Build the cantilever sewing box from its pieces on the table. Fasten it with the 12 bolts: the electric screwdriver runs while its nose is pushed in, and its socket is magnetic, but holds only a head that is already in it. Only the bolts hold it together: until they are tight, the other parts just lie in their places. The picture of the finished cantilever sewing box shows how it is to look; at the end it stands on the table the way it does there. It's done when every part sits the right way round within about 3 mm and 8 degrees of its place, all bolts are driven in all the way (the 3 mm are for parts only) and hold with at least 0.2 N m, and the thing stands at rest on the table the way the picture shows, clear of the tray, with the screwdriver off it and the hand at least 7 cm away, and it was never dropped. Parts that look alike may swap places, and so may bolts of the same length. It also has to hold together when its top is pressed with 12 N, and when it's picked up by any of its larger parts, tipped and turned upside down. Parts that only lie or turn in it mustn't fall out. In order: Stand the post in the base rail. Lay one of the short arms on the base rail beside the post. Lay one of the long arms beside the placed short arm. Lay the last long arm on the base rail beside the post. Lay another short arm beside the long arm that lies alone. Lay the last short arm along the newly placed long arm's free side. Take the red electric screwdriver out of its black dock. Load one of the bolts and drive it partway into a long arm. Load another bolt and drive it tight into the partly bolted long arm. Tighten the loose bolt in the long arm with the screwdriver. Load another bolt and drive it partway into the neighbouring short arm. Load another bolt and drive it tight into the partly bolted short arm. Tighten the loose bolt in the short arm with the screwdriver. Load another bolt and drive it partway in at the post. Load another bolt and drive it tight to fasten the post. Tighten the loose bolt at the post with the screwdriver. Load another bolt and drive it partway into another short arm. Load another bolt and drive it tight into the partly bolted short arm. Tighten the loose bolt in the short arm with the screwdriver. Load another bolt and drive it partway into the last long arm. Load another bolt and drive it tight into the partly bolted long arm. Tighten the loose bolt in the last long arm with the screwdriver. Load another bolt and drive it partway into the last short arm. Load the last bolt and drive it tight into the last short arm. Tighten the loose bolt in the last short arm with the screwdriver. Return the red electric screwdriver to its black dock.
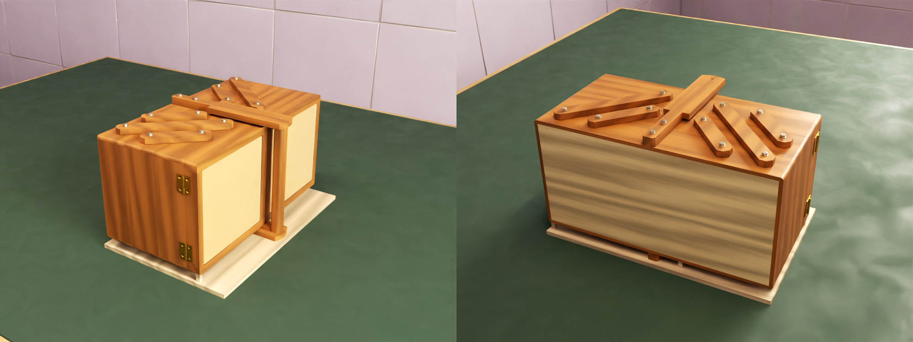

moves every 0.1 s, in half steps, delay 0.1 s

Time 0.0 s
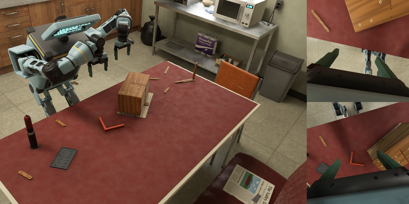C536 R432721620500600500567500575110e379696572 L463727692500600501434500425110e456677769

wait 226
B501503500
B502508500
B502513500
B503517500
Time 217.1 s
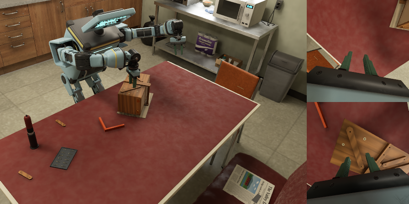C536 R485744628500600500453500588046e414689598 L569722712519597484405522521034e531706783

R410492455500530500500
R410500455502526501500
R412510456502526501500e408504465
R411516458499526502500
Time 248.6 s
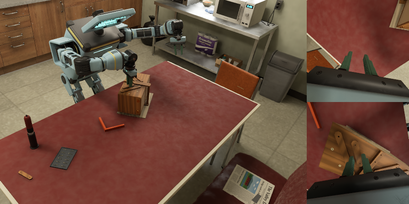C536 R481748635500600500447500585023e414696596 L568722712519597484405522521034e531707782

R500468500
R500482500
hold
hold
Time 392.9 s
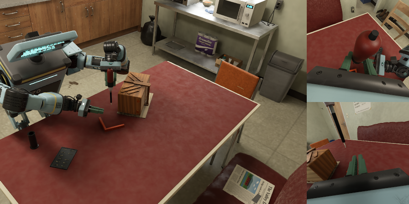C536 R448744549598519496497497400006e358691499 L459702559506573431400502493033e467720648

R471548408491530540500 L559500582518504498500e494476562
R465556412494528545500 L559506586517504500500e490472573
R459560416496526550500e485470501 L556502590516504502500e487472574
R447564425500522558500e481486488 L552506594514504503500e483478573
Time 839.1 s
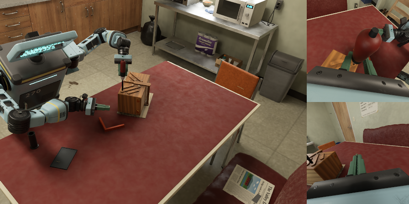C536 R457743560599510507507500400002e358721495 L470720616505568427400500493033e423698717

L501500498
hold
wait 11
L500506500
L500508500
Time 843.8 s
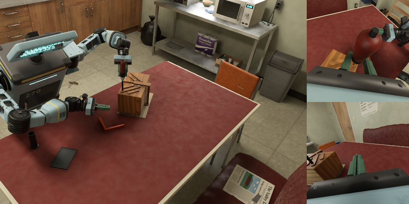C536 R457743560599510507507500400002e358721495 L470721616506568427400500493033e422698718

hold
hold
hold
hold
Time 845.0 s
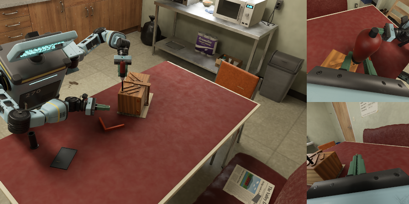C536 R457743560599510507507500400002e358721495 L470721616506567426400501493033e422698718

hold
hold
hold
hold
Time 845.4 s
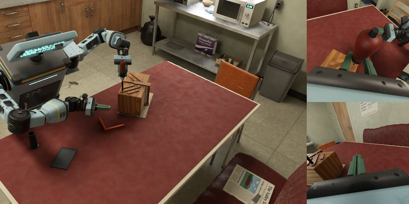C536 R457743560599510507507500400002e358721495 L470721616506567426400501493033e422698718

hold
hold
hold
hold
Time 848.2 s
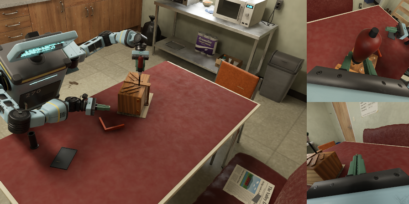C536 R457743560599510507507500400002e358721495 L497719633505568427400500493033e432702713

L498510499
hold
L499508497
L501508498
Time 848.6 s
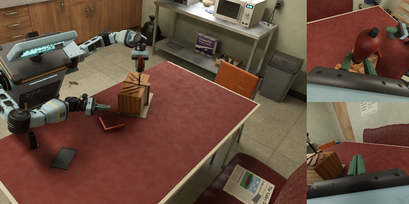C536 R457743560599510507507500400002e358721495 L497719633505568426400500493033e431701713

L502508501
L502506501
hold
hold
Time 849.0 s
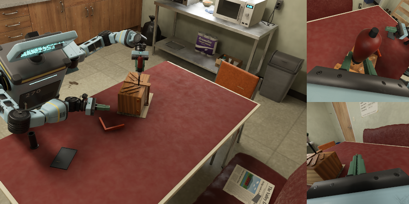C536 R457743560599510507507500400002e358721495 L497719633505568427400499493033e431701713

L501508496
L501510498
L502512501
L504514501
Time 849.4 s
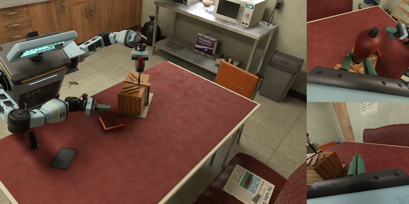C536 R457743560599510507507500400002e358721495 L497719633505567426400499493033e431701713

hold
hold
hold
hold
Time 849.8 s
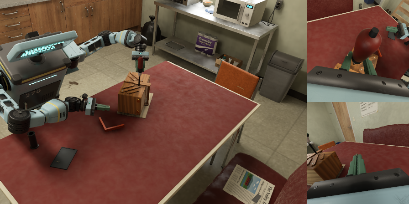C536 R457743560599510507507500400002e358721495 L497720633505567426400499492033e431701713

L501508498
L501510498
L499510497
hold
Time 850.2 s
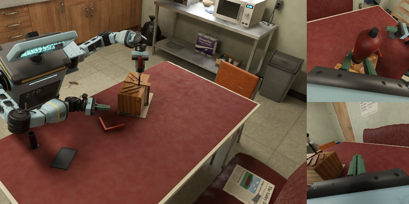C536 R457743560599510507507500400002e358721495 L497720633505568427400500493033e431701713

hold
L501510496
hold
L501508498
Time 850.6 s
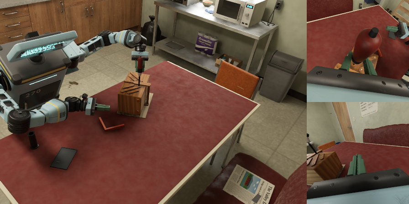C536 R457743560599510507507500400002e358721495 L497720633506568427400500493033e431701713

hold
hold
L501510498
hold
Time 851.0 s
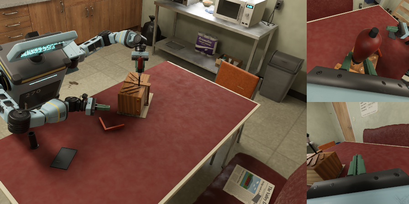C536 R457743560599510507507500400002e358721495 L497720633505568427400500493033e431701713

hold
L503508499
hold
L501510498
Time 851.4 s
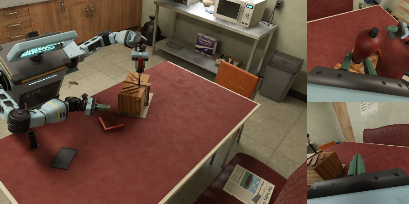C536 R457743560599510507507500400002e358721495 L497720633505568427400500493033e431701713

hold
hold
hold
hold
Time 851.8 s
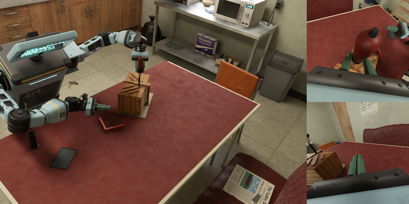C536 R457743560599510507507500400002e358721495 L497721633505568427400500493033e431701713

L499510497
hold
hold
L501508498
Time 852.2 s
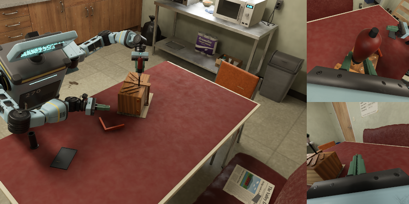C536 R457743560599510507507500400002e358721495 L497721633506568427400501493033e430701713

L503508499
hold
L503510499
hold
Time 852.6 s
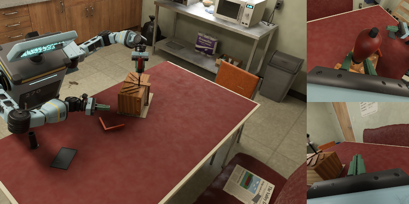C536 R457743560599510507507500400002e358721495 L497721633505568427400500493033e431701713

L501510498
L501508498
hold
hold
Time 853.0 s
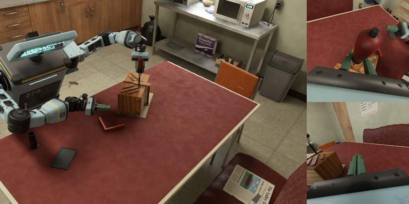C536 R457743560599510507507500400002e358721495 L497721633505568427400500493033e431701713

L500508500
hold
L503508499
hold
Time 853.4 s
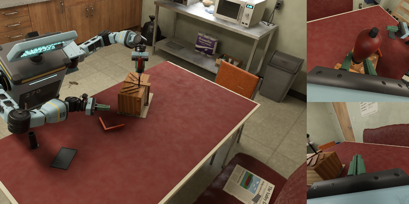C536 R457743560599510507507500400002e358721495 L497721633505568426400500493033e430701713

hold
L501508498
hold
hold
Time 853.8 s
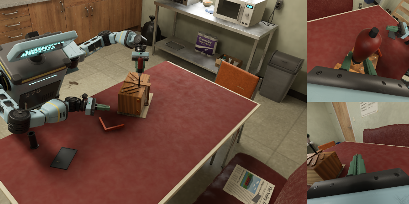C536 R457743560599510507507500400002e358721495 L497721633505568427400500493033e431701713

L501508498
hold
hold
hold
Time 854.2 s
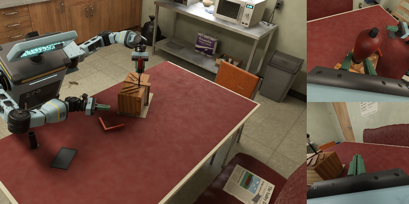C536 R457743560599510507507500400002e358721495 L497721633505568427400500493033e431701713

hold
hold
hold
hold
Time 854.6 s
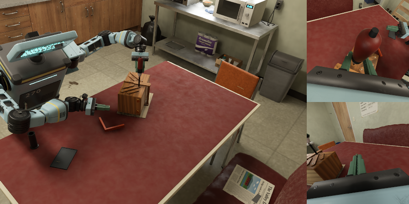C536 R457743560599510507507500400002e358721495 L497721633505568427400500493033e431701713

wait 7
L501502498
L501492498
L501482498
L499470497
L493458489500500500500
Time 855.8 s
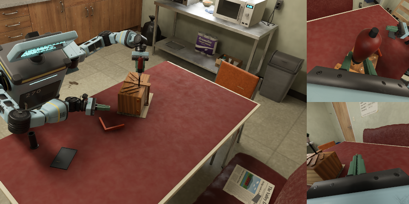C536 R457743560599510507507500400002e358721495 L497720633505568427400499493033e432701713

L490454475501504503500
L484460447504506506500
L477470421508508507500
L471482406508510507500
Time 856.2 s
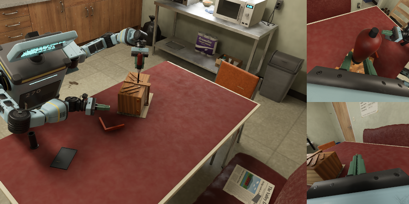C536 R457743560599510507507500400002e358721495 L495711627502570428400497495033e438704708

L468488404509508505500e569536425
L464490407507506503500
L461488411506506502500e548516430
L457490411504504500500
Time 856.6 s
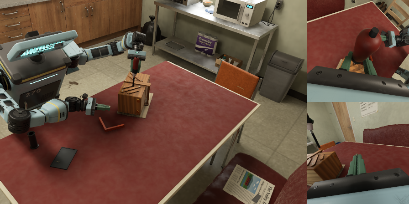C536 R457743560599510507507500400002e358721495 L488708606495574433400494501033e453712692

L453486414503502497500
L449486414501500496500
L451486415500498496500
L451484415497496497500
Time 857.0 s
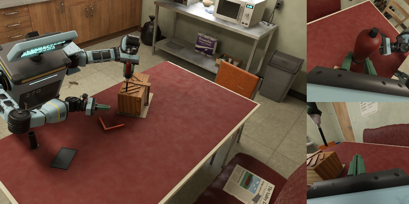C536 R457743560599510507507500400002e358721495 L478705587495577436400495502033e461714677

L448484416493496495500e518492441
L442484421489494494500
L440484428487492495500
L442496438486492497500
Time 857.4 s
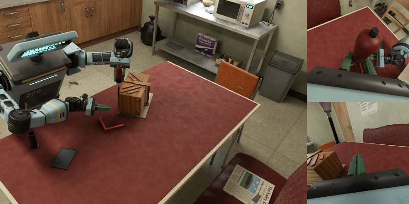C536 R457743560599510507507500400002e358721495 L467702568500574433400499498033e465713663

L451514447485492499500
L470526467
L489528489
L500520500
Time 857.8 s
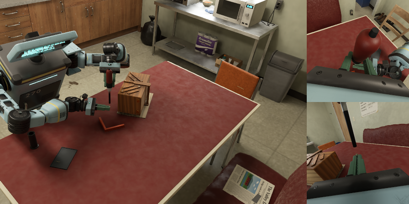C536 R457743560599510507507500400002e358721495 L457705557505568427400500493033e466715657

L501506503498500499500
hold
hold
hold
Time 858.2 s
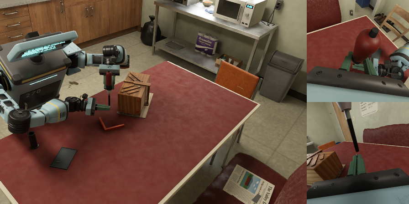C536 R457743560599510507507500400002e358721495 L457707557505567426400500493033e466716658

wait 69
R499496497
R498488495
R498484495
R500488496
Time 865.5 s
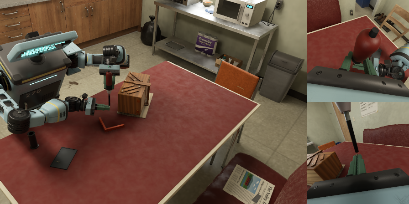C536 R457742559599510507507500400002e357720495 L457707557505568426400500493033e466716658

R501490498
R502488501
R501486503 L500502500502500501500
R501484503
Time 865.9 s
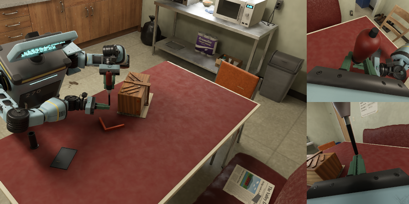C536 R457740559599511507507500400002e357719494 L457707557505567426400500493033e466716658

R499486502 L498506499
L498506499
hold
R498494499
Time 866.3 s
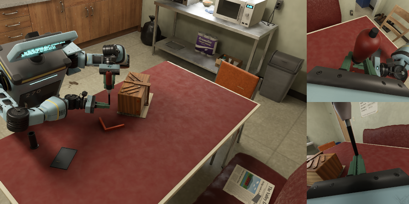C536 R457739559599511507507500400002e357717494 L457706557505568426400500493033e466716658

hold
hold
R500498500
R500502500
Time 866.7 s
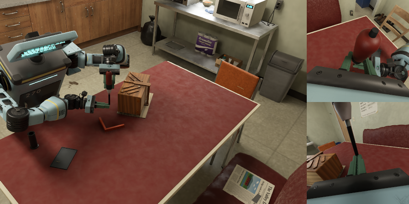C536 R457738559599511507507500400002e357717494 L457706557505567426400500493033e466716658

R500506500
R500506500
R500506500
hold
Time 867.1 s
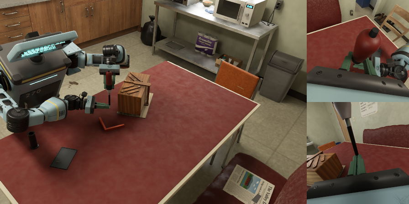C536 R457739559599511507507500400002e357719494 L457707557505568427400500493033e466716658

hold
hold
hold
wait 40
R500500500500500500515
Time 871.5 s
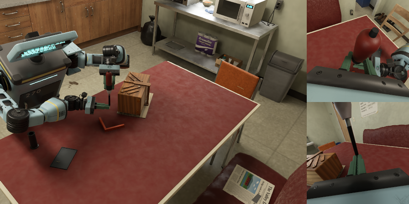C536 R457740559599510507507500400002e357719494 L457707557505568427400500493033e466716658

R500500500500500500509
hold
hold
R497502501
R487504501
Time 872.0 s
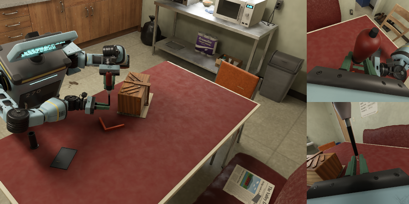C536 R457740559599510507507500400011e357719494 L457707557505568427400500493033e466716658

R473510498506502502500 L500496500
R459516491525504512500 L502484501
R449522481547508524500 L506472507
R445528471563514532500 L522462526504502500500
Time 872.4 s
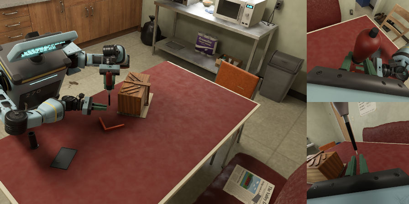C536 R451742558599514507505509401011e354721492 L457706557505568427400500493033e466716657

R445530464568518536500 L541460545506502500500
R449532459567522538500e450514468 L554472561508502501500
R451530454567528538500 L559488571508502501500
R451532447565534537500 L558498578507502503500
